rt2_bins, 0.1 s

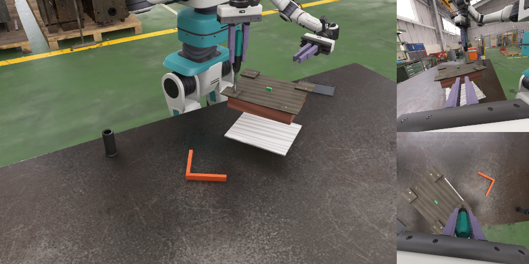R 408 -275 325, 6 -4 -100, -55 -83 0, 27. L 448 70 222, -1 -99 -14, -100 1 0, 13. Base. Camera 1045 -1125 802, -56 58 -59, 72 69 0

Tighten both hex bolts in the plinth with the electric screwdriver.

0 128 128 128 128 128 102 255 128 128 128 128 128 128 230 128 128 128
